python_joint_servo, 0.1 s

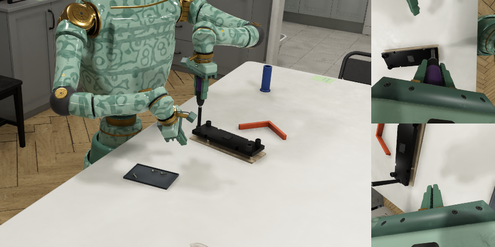R joints 53 36 -56 99 104 -87 34, 473 -87 64, -4 56 -83, 62 -64 -46, 3. L joints 87 21 -78 112 126 -126 34, 410 44 180, 0 0 -100, -98 17 0, 31. Torso joints 280. Base. Camera 1615 -1150 851, -66 62 -42, 67 74 5
right.servo_j([0.929, 0.631, -0.971, 1.731, 1.819, -1.517, 0.588])
right.gripper.move(0.003)
left.servo_j([1.518, 0.367, -1.364, 1.956, 2.200, -2.203, 0.586])
left.gripper.move(0.031)
torso.move(0.280)
base.move(0.000, 0.000, 0.000)

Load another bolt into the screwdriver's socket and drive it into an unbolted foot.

right.servo_j([0.900, 0.607, -0.952, 1.728, 1.815, -1.450, 0.865])
right.gripper.move(0.000)
left.servo_j([1.505, 0.368, -1.364, 1.956, 2.185, -2.201, 0.581])
left.gripper.move(0.000)
